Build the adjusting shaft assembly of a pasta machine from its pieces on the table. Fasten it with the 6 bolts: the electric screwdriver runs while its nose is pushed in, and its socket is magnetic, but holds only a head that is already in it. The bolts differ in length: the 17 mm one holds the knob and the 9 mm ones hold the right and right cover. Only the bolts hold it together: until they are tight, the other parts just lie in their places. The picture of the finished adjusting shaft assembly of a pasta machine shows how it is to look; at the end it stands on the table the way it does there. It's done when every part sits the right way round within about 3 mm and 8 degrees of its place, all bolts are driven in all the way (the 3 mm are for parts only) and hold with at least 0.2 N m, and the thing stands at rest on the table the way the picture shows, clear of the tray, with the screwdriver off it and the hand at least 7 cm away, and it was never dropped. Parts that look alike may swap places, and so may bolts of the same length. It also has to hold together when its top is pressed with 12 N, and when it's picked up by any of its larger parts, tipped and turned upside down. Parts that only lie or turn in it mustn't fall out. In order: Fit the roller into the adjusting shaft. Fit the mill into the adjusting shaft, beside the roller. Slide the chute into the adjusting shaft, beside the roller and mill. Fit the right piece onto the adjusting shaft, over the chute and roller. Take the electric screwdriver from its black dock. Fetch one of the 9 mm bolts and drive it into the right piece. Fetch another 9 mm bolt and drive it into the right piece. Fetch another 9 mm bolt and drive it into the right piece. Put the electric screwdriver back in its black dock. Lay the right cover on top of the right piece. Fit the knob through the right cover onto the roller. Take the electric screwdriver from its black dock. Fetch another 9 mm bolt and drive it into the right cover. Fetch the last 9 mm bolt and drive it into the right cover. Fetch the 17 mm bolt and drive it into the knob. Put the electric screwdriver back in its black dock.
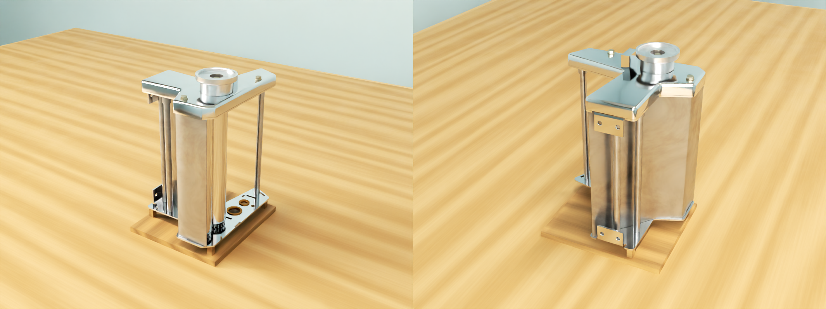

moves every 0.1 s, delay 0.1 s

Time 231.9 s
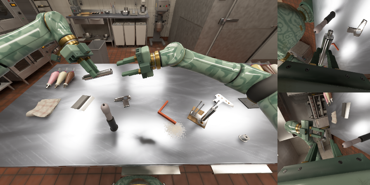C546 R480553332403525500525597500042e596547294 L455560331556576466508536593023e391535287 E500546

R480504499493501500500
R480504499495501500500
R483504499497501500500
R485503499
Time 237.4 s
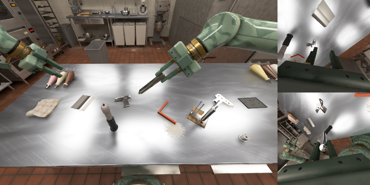C546 R520557322432573500567562458024e615520277 L402568349533588534471475592041e369537261 E500546

R556497491494508484500
R557497492495508484500
R557500492495509485500
R557498492496510485500
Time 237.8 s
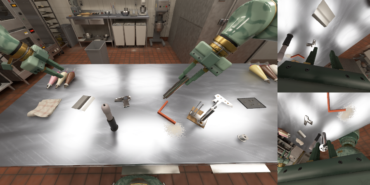C546 R547559319454589501573538444024e622516268 L402569349533588534471475592041e369537261 E500546

R557497492497510484500
R557496491497509484500
R557497490497509484500e509496477
R557499490498510485500
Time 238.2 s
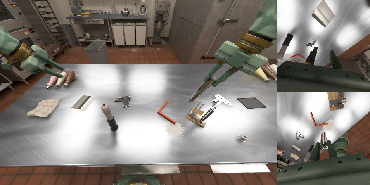C546 R572558315476597501572518433024e627515258 L402569349533588534471475592041e369537261 E500546

R556500490499510485500e511509481
R547509491499508487500
R535523493500506490500e509519490
R520533496500504494500
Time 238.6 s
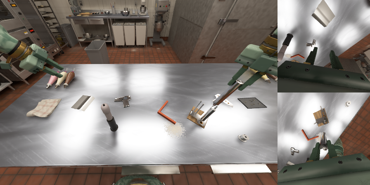C546 R593561311496600501565504424024e631517250 L402568349533588534471475592041e369537261 E500546

R508536498
R501537498
R500537499
R500536499 L500500499
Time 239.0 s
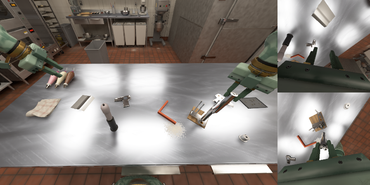C546 R596576310499600501563502422024e634524247 L402567349533588534471475592041e369537261 E500546

R501536500
R501536500
R501537499
R500534499
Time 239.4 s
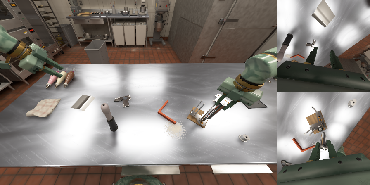C546 R597592310499600501563502422024e634529248 L402567348533588534471475592041e369537261 E500546

R500531499
R500520499
R500507499
hold
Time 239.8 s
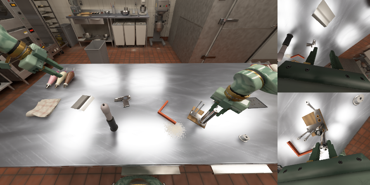C546 R597604310499600501563501422024e634533249 L402567348533588534471475592041e369537260 E500546

hold
hold
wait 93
R501500500501500500500
R507504501503500502500
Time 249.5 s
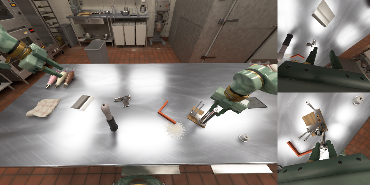C546 R597604310499600501563501422024e634533249 L402567349533588534471475592041e369537261 E500546

R511506501506501504500
R511506499507501506500
R508504497506500505500
R504503497504500503500
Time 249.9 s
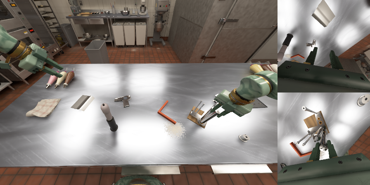C546 R600607310494599508562510422024e636536243 L402567348533588534471475592041e369537261 E500546

R501503499
R500502499500500500500
R501501499
R501502498
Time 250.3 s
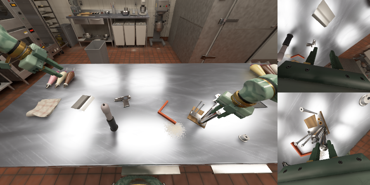C546 R601608310492599512562515423024e637537240 L402568349533588534471475592041e369537261 E500546

R502502497
hold
R502501498
R502501498
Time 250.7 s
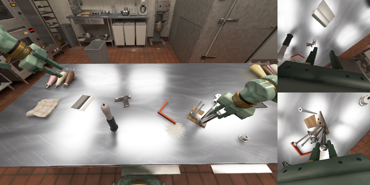C546 R602608309491599513562516423024e637538239 L402568349533588534471475592041e369537261 E500546

R501500499498500499500
R499499502496500496500
R496499505494500494500
R494499507493500493500
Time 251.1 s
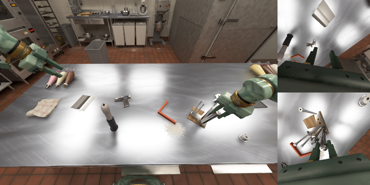C546 R602608310492599510562513423024e637537241 L402567349533588534471475592041e369537261 E500546

R494499506493500494500
R496498504496500496500
R498499502498500498500
hold
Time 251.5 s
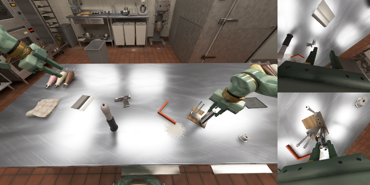C546 R599609312500600501562501422024e634534251 L402568348533588534471475592041e369537260 E500546

R500499500
hold
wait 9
R500499499
R500500499
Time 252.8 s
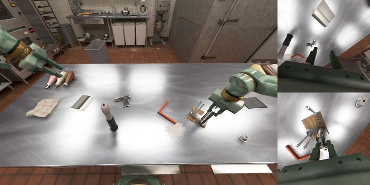C546 R599609312500600500563500422024e633534252 L402567349533588534471475592041e369537261 E500546

R500502499
R500501499
R500500499
R500500499
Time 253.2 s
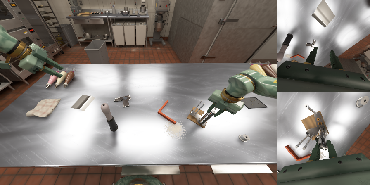C546 R599610312500600501563500422024e633534252 L402567349533588534471475592041e369537261 E500546

hold
R500501499
hold
R500500500
hold
R500500499
hold
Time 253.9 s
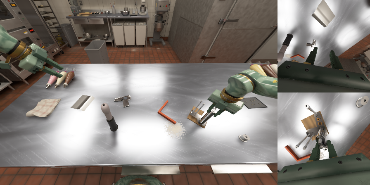C546 R599610313501600500563500422024e633534252 L402568349533588534471475592041e369537261 E500546

hold
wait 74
R501500499
hold
R501501499500500500515
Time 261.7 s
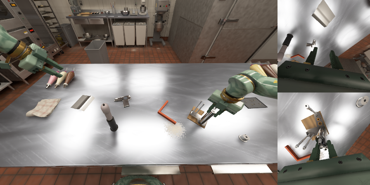C546 R599610312500600501563501422024e633534252 L402568349533588534471475592041e369537261 E500546

R500501499500500500506
hold
hold
R500497500
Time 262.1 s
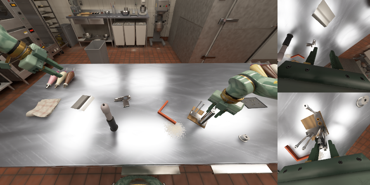C546 R599611312500600501563501422030e634534252 L402567349533588534471475592041e369537261 E500546

R500490500
R500482500
R500473500
R500466499
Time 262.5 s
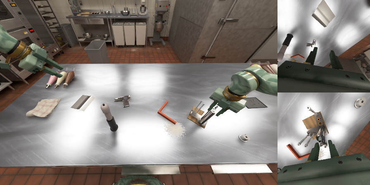C546 R599607312500600501563501422030e634534251 L402567349533588534471475592041e369537261 E500546

R500460499
R500455500
R499451501
R499450501
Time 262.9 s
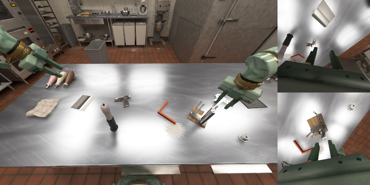C546 R599588312500600501563501422030e634530249 L402567349533588534471475592041e369537261 E500546

R500457500e497483502
R500467499 Le500500500
R500481499e498491501
hold
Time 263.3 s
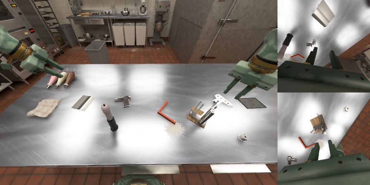C546 R599572313500600501563501422030e633525249 L402568349533588534471475592041e369537261 E500546

hold
R500501498
hold
hold
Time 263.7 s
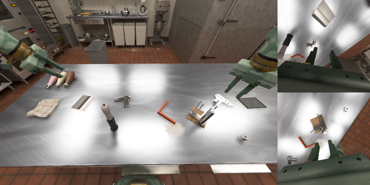C546 R599572313500600501563501422030e633524249 L402568349533588534471475592041e369537261 E500546

hold
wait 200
R500499505501500501500 L499508498503502501500
R500498513503499504500 L498520496506504503503
R499498521506498506500 L496534494510506505500
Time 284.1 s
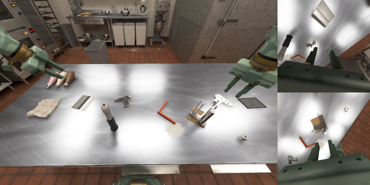C546 R599572314500600501563501422030e633524250 L402570349533588535472473592041e369538260 E500546

R498497527508497507500 L496543492512508507493
R498496530510496508500 L496548490514509508500
R498496532511496509500 L496549490514510509496
R498496534511496509500 L495548490514509509500
